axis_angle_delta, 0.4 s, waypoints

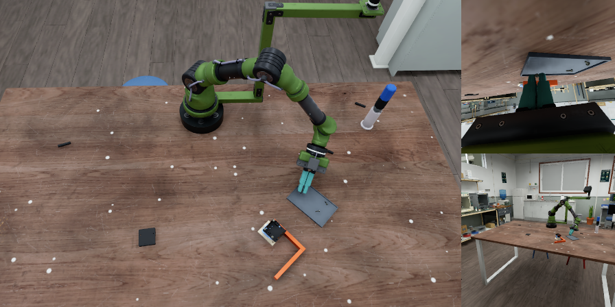R 339 342 34, 70 -30 -65, 37 93 -3, 6. Camera 773 56 1013, -51 4 -86, 4 100 2

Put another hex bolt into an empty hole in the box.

position: 2.4 -1.2 1.8; rotation: -0.64 0.47 0.61 26.0; gripper: 0.6
